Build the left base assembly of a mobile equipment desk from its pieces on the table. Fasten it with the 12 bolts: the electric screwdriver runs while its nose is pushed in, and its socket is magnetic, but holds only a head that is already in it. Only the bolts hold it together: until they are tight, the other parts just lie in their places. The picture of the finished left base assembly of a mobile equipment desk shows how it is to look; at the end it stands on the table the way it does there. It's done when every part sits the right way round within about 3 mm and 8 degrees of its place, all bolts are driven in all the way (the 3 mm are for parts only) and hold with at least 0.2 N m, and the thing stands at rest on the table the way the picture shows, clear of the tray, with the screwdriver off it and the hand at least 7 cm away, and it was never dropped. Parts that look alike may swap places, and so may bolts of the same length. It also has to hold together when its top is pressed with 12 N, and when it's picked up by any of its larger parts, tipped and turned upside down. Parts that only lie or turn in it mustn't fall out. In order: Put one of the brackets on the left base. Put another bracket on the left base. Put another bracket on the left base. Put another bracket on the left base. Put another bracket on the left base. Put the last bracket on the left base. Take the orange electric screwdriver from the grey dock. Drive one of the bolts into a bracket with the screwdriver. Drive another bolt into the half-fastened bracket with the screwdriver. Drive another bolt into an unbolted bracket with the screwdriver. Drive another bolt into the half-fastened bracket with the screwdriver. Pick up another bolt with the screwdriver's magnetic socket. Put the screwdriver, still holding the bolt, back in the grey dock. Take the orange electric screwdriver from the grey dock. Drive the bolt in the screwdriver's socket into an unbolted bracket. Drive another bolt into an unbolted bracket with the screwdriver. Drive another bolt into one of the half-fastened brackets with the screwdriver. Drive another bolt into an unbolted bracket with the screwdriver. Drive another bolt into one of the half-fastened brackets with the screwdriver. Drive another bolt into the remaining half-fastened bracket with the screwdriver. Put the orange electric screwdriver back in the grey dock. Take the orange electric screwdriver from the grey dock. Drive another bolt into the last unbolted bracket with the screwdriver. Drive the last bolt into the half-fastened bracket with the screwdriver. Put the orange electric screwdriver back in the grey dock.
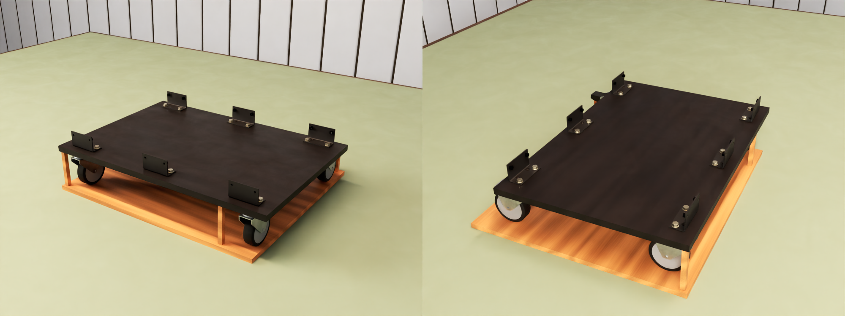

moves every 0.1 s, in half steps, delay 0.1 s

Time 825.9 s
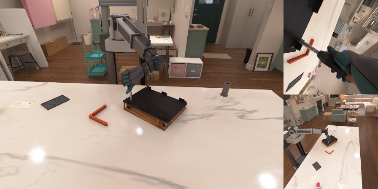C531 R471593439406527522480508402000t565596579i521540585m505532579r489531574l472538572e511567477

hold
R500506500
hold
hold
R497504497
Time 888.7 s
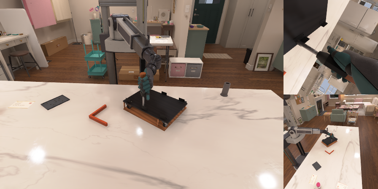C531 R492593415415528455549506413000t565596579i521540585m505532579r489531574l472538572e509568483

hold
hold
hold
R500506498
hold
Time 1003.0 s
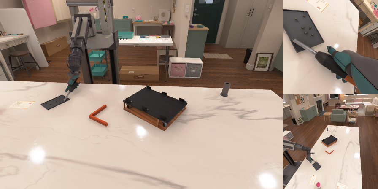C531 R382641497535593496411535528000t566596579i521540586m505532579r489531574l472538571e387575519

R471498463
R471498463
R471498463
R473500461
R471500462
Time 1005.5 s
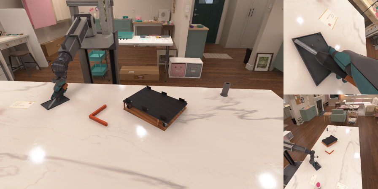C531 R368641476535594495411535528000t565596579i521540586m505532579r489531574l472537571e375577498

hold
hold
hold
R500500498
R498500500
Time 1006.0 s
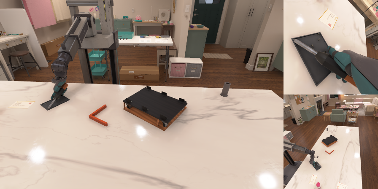C531 R368641476535594495411535528000t565596579i521540586m505532579r489531574l472537571e375577498

R498498502
R498496502
R497494507
R496490511
R497484515
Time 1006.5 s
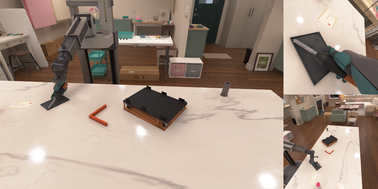C531 R367641478535593496411535528000t565596579i521540586m505532579r489531574l472537571e375576499

R501476520
R505472523
R508470527
R507474523
R503480514
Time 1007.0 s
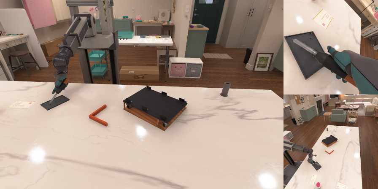C531 R369634484535593496411535528000t565596579i521540586m505532579r489531574l472537571e376571505

R499488506
hold
hold
hold
hold
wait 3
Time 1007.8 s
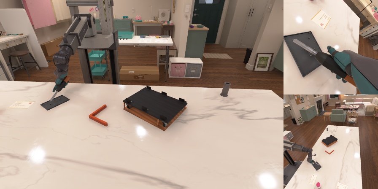C531 R369632485536593496411535528000t565596579i521540586m505532579r489531574l472537571e376569507

hold
hold
hold
hold
hold
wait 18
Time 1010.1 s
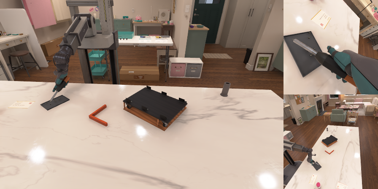C531 R369632485536593496411535528000t565596579i521540586m505532579r489531574l472537571e376569507

hold
hold
hold
hold
hold
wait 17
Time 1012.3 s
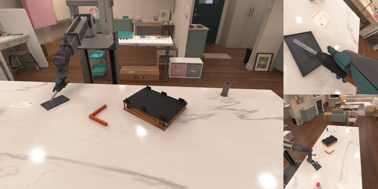C531 R369632485536593496411535528000t565596579i521540586m505532579r489531574l472537571e376569507

hold
hold
hold
hold
hold
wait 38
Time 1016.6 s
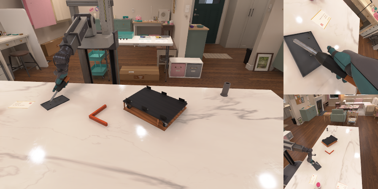C531 R369632485536593496411535528000t565596579i521540586m505532579r489531574l472537571e376569507

hold
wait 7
R498490500
R498474500
R498452500
R500434502
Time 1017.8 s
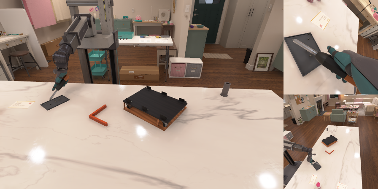C531 R369629485536593496411535528000t565596579i521540586m505532579r489531574l472537571e376567507

R500428502
R498434500
R498456498
R498478498
R498492498
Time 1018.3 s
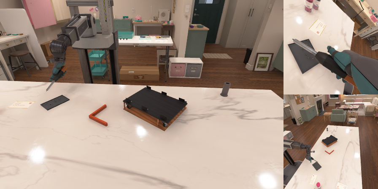C531 R369613486535593496411535528000t565596579i521540586m505532579r489531574l472537571e376553508

hold
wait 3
B500501500
B500504500
B501510500
B502516500
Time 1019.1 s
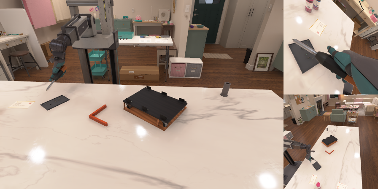C531 R369613486536593496411535528000t565596579i521540586m505532579r489531574l472537571e377553508

B502522500
B502528500
B503534499
B504540499
B504544500
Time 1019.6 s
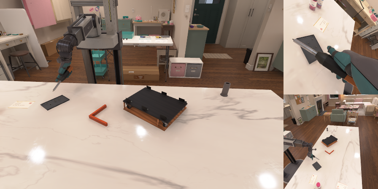C531 R382613483536593496411535528000t565596579i521540586m505532579r489531574l472537571e389553505

B505549500
B505554499
B505559499
B506561500
B506564500
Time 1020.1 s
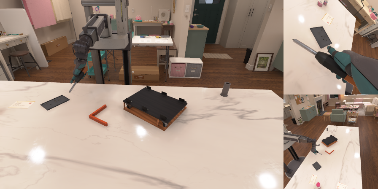C531 R409613478536593496411535528000t565596579i521540586m505532579r489531574l472537571e417553500

R498498498 B506568499
B507570499
B507571499
B507571499
B507571499
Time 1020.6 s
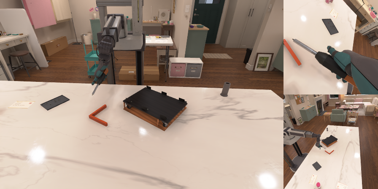C531 R446613471536593496411535528000t565596579i521540586m505532579r489531574l472537571e453552493

B507572499
B506572500
B506570500
B507568499
B507566499
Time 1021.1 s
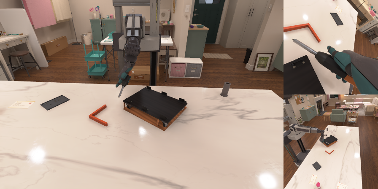C531 R484613464535593496411535528000t565596579i521540586m505532579r489531574l472537571e491553486

B506563499
B505559499
B505556500
B505552500
B504547499
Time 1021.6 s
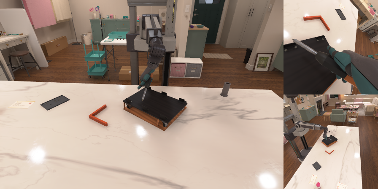C531 R516613457535593496411535529000t565596579i521540586m505532579r489531574l472537571e523552479

B504542499
B504537500
B503531500
B502525500
B502519500
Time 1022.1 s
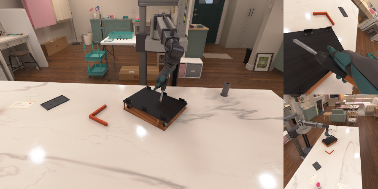C531 R538613452535593496411535529000t565596579i521540586m505532579r489531574l472537571e544552474

B501512500
B500506500
hold
hold
hold
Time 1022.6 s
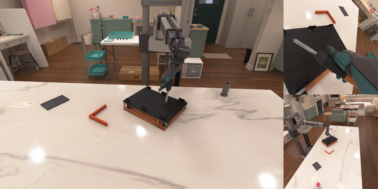C531 R543613452535593496411535529000t565596579i521540586m505532579r489531574l472537571e550552473

hold
hold
hold
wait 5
R500498500
R505494503
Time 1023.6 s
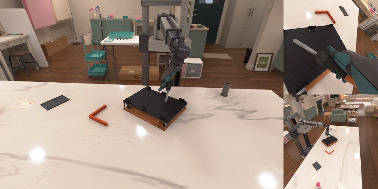C531 R543613451535593496411535529000t565596579i521540586m505532579r489531574l472537571e550552473

R510490508500498500500
R507490511501490504500
R497490513503484505500
R493490514505482505500
R493490514506480507500
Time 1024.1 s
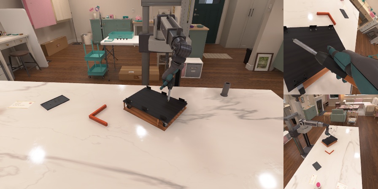C531 R545611454534594499408533523000t565596579i521540586m505532579r489531574l472537571e553551476

R498486517506474509500
R501484522507468511500
R501482524509464512500
R503478522509464512500
R509476523509464512500
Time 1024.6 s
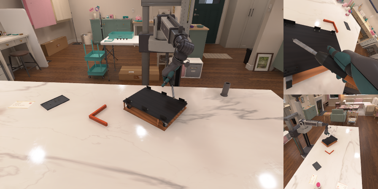C531 R544607461522596515403523497000t565596579i521540586m505532579r489531574l472537571e558549483

R516478523511466512500
R519478522511466514500
R523478519509466514500
R527478519509466514500
R530478516511466514500
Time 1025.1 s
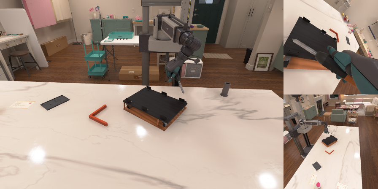C531 R548602467504596528406513470000t565596579i521540586m505532579r489531574l472537571e566547489

R536478512511466514500
R542478513511466514500
R546478512511466514500
R547478510512468516500
R552478511512468516500
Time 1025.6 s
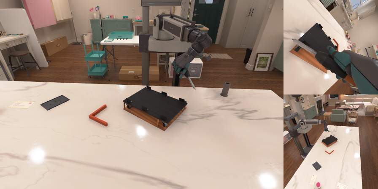C531 R558596471480591535419505441000t565596579i521540586m505532579r489531574l472537571e580545496

R556478512512468516500
R559478509512468516500
R565480508510468516500
R570480509510468518500
R572478508512470518500
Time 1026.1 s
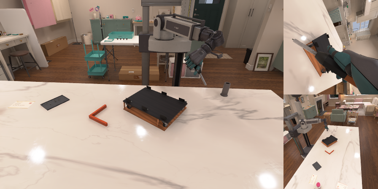C531 R574590474454582534440500420000t565596579i521540586m505532579r489531574l472537571e598544502

R572478508513470520500
R574480510511470520500
R576484509511472520500
R577486507511472520500
R581486504511472522500
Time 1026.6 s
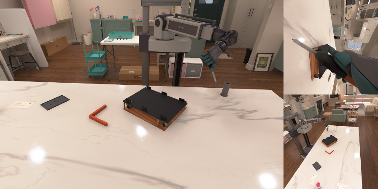C531 R594584477430566526466500406000t565596579i521540586m505532579r489531574l472537571e619546509

R581486504509472523500
R579490505509472523500
R575492503509472523500
R560494501506478519500
R543496498506484515500
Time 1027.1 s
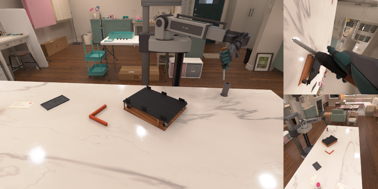C531 R616580478412546509492504400000t565596579i521540586m505532579r489531574l472537571e640550516

R534498498505488511500
R535500500505488511500
R540502505503486514500
R542502505503486514500
R532504505504490507500
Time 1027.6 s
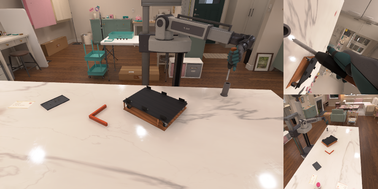C531 R627580478405532498505507400000t565596579i521540586m505532579r489531574l472537571e651554520

R515506505
hold
hold
hold
hold
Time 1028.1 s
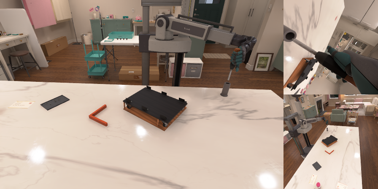C531 R632581479404529494509509401000t565596579i521540586m505532579r489531574l472537571e655556523

hold
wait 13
R500500498
R499504496
R499508494
R499508494
